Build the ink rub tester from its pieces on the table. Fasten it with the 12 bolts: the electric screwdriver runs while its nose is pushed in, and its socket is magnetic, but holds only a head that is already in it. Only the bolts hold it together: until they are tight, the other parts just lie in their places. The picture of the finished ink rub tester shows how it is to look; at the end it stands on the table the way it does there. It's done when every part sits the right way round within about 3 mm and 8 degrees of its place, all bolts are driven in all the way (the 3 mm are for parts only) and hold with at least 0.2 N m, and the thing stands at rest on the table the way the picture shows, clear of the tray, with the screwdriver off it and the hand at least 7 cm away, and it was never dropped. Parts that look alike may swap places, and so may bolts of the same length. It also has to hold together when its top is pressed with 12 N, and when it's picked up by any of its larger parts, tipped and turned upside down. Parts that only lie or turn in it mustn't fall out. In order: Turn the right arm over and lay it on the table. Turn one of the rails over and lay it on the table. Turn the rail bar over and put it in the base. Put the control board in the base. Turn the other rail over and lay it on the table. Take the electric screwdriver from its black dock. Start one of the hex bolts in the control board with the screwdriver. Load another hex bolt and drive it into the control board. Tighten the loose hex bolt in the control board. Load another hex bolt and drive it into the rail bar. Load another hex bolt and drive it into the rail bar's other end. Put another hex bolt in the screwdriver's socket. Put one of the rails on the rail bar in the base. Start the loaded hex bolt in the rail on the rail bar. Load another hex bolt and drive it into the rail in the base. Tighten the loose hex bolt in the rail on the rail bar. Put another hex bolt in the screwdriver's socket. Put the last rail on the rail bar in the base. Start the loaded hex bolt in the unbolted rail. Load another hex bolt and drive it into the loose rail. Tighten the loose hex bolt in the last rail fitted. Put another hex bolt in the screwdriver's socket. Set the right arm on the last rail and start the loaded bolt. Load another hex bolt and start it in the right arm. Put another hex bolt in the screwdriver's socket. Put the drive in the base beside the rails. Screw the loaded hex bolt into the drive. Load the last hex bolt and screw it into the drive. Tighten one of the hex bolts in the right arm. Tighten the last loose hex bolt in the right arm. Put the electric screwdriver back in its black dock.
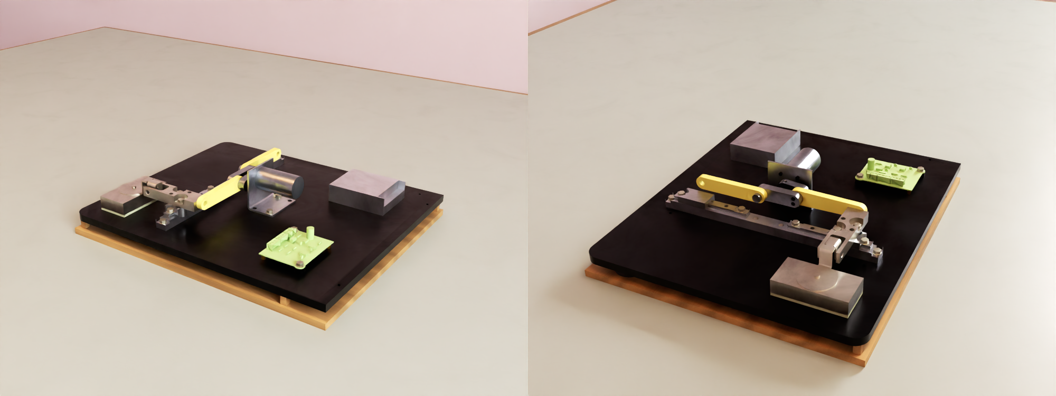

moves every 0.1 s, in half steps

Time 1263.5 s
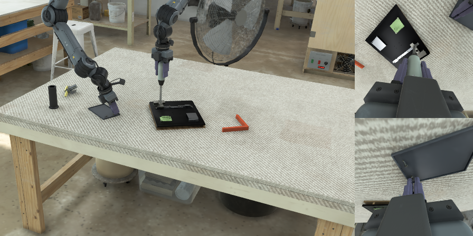C527 R437725699530593522445498583007e363613717 L487674708501600497417502555034e524566759

R500506500 L500504500
R500504500 L500504500
R500504500 L500502500
hold
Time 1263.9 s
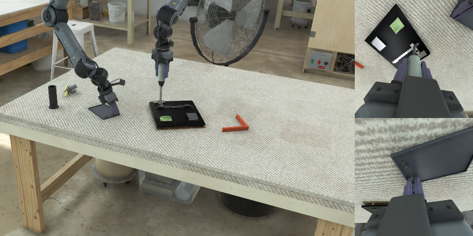C527 R437726699530593522445498583007e363613717 L487675708501600497417502555034e524567759

R500504500500502500493 L498500501
hold
hold
hold
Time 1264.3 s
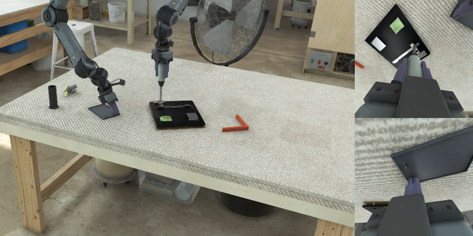C527 R438726699531593522445498584002e363613718 L487675708501600497417502555034e524567759

hold
hold
hold
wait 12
L500500500
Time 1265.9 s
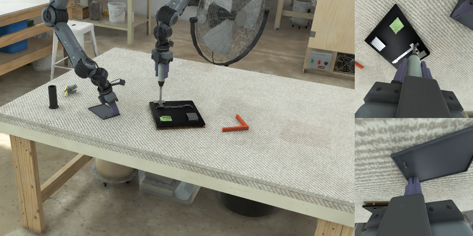C527 R438726699531593522445498584002e363613718 L487675708501600497417502555034e524567759

hold
L500502500
hold
hold
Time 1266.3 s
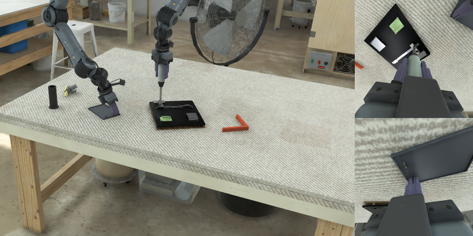C527 R438726699531593522445498584002e363613718 L487676708501600497417502555034e523568759

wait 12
L498502501
hold
L500502500
hold
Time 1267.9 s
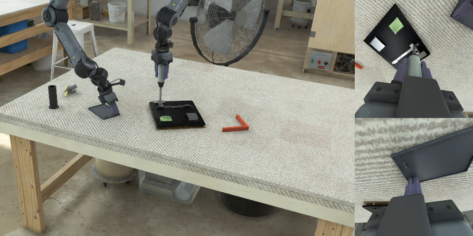C527 R438726699531593522445498584002e363613718 L487677708501600497417502555034e523568759

hold
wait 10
L501502502
L500504500
L500504500
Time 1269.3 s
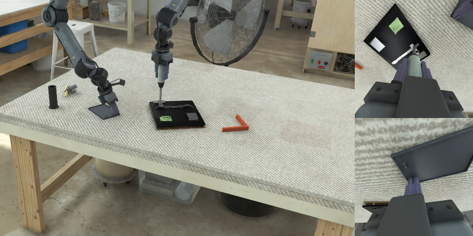C527 R438726699531593522445498584002e363613718 L487677708500600497417502555034e523568759

L501506502
L501506502
hold
hold
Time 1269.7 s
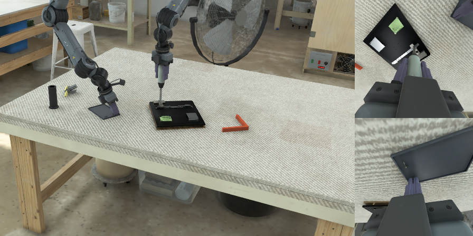C527 R438726699531593522445498584002e363613718 L487677708500600498417501555034e523568759

hold
hold
hold
L501504502
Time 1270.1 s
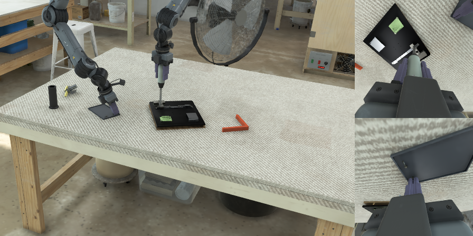C527 R438726699531593522445498584002e363613718 L487677708500600498417501555034e523568759

hold
hold
L501506502
hold
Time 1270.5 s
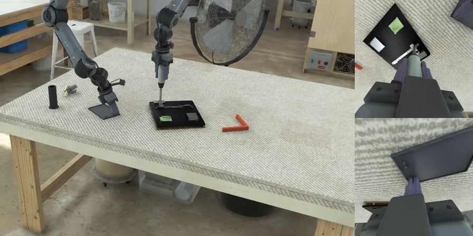C527 R438726699531593522445498584002e363613718 L487677708500600498417501555034e523568759

hold
hold
hold
hold
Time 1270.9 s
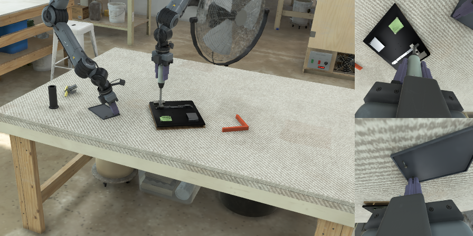C527 R438726699531593522445498584002e363613718 L487678708500600498417501555034e523569759

hold
hold
hold
hold
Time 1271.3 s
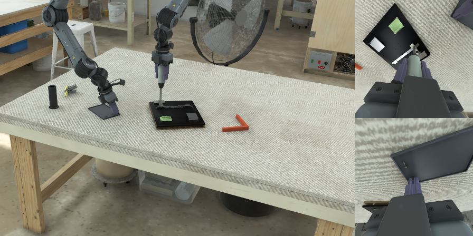C527 R438726699531593522445498584002e363613718 L487678708500600498417501555034e523569759

hold
hold
hold
hold
hold
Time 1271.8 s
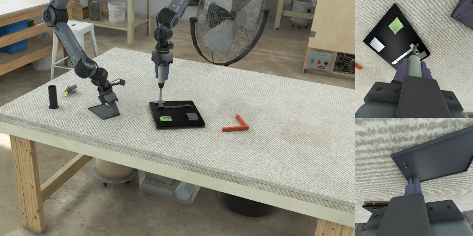C527 R438726699531593522445498584002e363613718 L487678708500600497417501555034e523569759

L500500500
L500494500
L500486500
L500476500
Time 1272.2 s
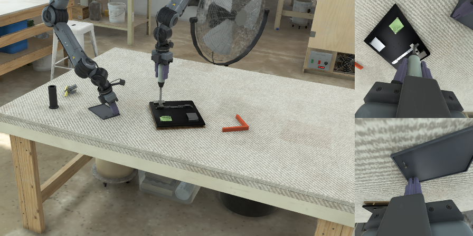C527 R438726699531593522445498584002e363613718 L487676708501600497417502555034e523568759

L500460497
L499454498
L500460500
L498472501
